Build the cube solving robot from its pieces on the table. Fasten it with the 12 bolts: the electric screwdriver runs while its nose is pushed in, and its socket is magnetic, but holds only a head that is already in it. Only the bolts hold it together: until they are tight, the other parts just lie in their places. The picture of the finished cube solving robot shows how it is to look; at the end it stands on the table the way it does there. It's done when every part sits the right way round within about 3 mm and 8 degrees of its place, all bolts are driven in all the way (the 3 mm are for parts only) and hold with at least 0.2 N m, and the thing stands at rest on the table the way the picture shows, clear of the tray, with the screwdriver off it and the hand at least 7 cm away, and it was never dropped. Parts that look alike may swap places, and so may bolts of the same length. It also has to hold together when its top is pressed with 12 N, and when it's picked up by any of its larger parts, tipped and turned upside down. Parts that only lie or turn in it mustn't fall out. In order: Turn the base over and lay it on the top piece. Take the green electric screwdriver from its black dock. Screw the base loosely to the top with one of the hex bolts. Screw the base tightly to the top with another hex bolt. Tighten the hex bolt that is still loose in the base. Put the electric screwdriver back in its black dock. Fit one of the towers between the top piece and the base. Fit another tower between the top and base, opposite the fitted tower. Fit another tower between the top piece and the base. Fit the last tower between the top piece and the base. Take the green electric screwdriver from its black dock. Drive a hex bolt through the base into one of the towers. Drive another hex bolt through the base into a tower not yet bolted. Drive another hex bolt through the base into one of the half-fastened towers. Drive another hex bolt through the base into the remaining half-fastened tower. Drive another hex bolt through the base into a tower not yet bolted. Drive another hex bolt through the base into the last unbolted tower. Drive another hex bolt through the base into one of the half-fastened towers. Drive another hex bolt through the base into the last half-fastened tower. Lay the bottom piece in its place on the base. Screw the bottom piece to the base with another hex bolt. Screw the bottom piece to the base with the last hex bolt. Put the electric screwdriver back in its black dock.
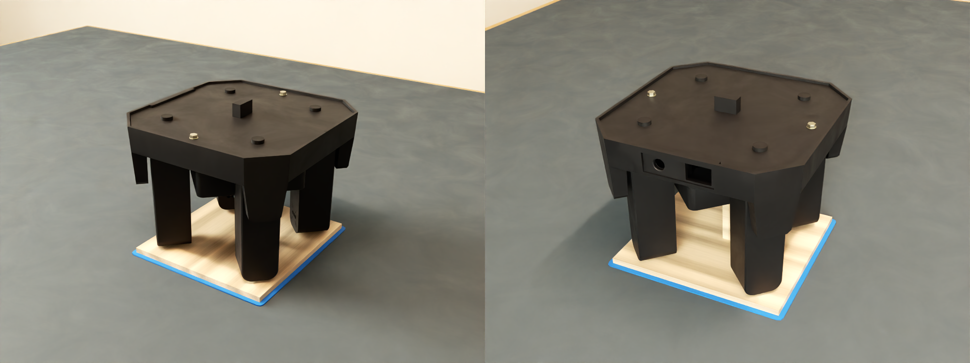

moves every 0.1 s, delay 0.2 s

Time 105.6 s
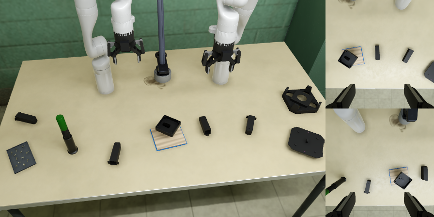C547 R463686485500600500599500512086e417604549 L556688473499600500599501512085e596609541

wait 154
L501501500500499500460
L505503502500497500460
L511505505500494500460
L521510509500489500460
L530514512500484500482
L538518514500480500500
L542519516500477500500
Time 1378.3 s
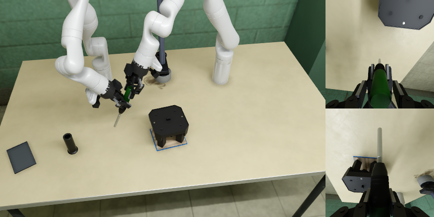C547 R461726467554581521464501593031e422611511 L464711469460590483538500407050e534618548

L510477504
L509482503
L507486502
L503492501
hold
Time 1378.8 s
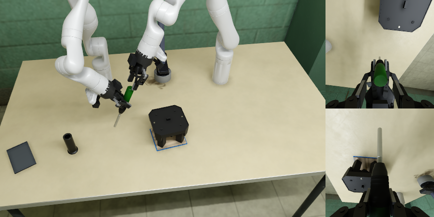C547 R461726467554581521464501593031e422611511 L469700471460590483538500407050e540615551

L500500500
hold
L500500500
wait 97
R497499499 L503500500500502499500
R492497497500502499500 L509499501500505499500
R483494494501506497500 L520498502501510498500
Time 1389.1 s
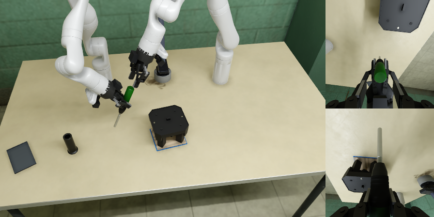C547 R461726467554581521464501593031e422611511 L470698471460590484538500407050e541614552

R474491491502509495500 L533497503502517496500e519495485
R465488488502512493500 L542496503501523494500e526494479
R459485485502514492500 L548494503501526494500e529495477
R456484484501515491500 L550494504501528493500e528496478
R455485484501516491500 L551493503500528493500e527497480
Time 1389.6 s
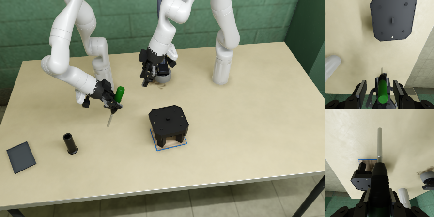C547 R451722463562577515476501597031e417611510 L483697472463593494514499401050e549612546

R455486485501516491500 L550493504499529493500e525498484
R455486486500516491500 L551493502498529493500e525498487
R456486486499515491500 L551494502498528493500e524499489
R458487486499514491500 L551496502498527493500e524498493
R461488486499514492500 L549495502497527494500e524497498
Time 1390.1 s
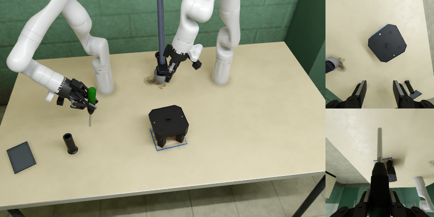C547 R427714454575566496505501600031e405614507 L510694475476597508462499407050e564610538

R464489487499513493500 L547495501496526495500e523497502
R467490487498512493500 L545495500496524495500e523497505
R470493487498510494500 L544496501496523495500e522497506
R475498490498509495500 L542496501496523496500e521496511
R480502492498507496500 L540495501495523497500e520496514
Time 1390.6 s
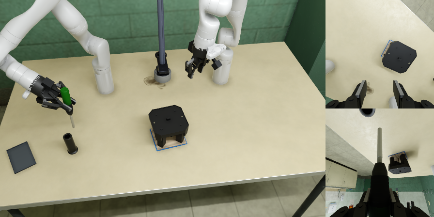C547 R406708446580555475529500596031e393618503 L536691476490599510423499436050e577609538

R487508495499505497500 L537497501495521497500
R493513498 L535497501495520498500e515496518
R498518499500501500500 L533498502496519498500
R500522500 L526498501497514498500
R500525501 L517498501498509499500
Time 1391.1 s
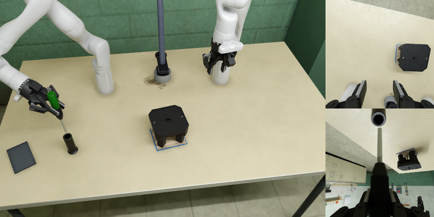C547 R397711442580549466539500592031e386622500 L556689477499600503404500472050e587606547

R500528500 L510499501499505500500
R500530499
R500532499 L500500500
R499532500
R499529500
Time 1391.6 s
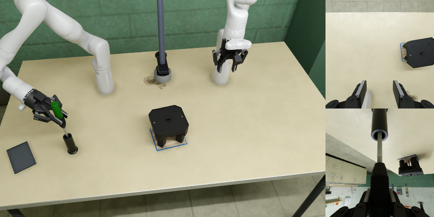C547 R397725442580549466539500592031e380628494 L565688477500600500401500488050e588606552

R499524500
R500517500
R501512500
R500508500
R500506500
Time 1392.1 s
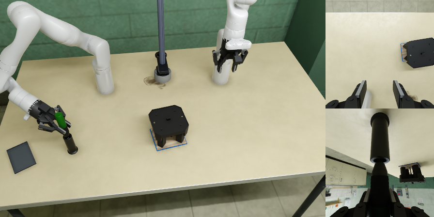C547 R397739442580549465540500592031e374636487 L565689477500600500401500488050e588606552

R500503500
R500502500
hold
R501501500500500500524
hold
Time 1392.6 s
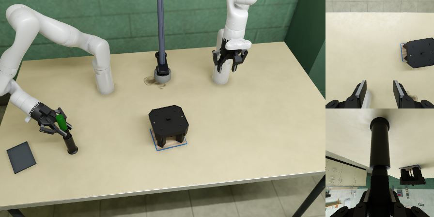C547 R397742442580549466540500592031e373638486 L565689477500600500401500488050e588606552

hold
hold
hold
hold
hold
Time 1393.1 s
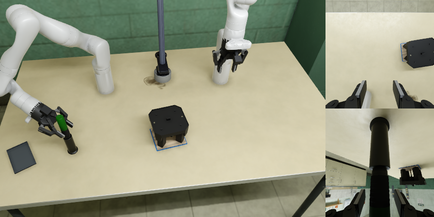C547 R397743442580549466540500592055e373638486 L565689477500600500401500488050e588606552

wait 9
R499500500
R496498501
R492496504
R486491508
R481487510
R475485511
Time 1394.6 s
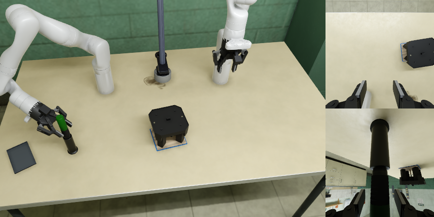C547 R395742442580549466540500592055e373638487 L565689477500600500401500488050e588606552

R475485512
R475485510
R480487508e494500505
R487492506
R493496504
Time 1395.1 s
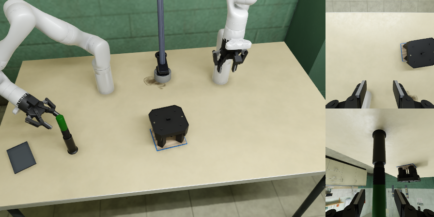C547 R383734448580549465540500592055e368636493 L565689477500600500401500488050e588606552

hold
hold
R500500500
hold
hold
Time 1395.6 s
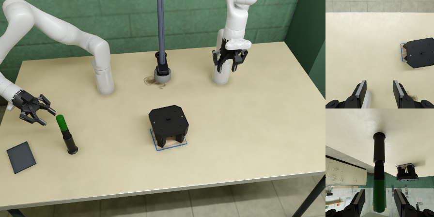C547 R379732450580549465540500592055e367636493 L565689477500600500401500488050e588606552

hold
hold
hold
hold
hold
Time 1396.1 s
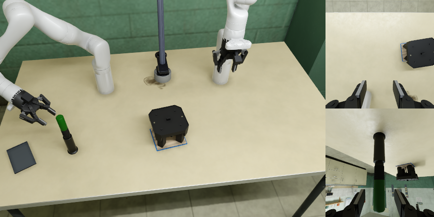C547 R379732450580549466540500592055e367636493 L565689477500600500401500488050e588606552

hold
hold
hold
hold
hold
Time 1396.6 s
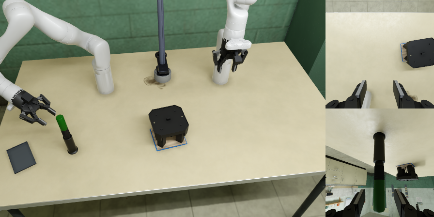C547 R379732450580549466540500592055e367636493 L565689477500600500401500488050e588606552

done
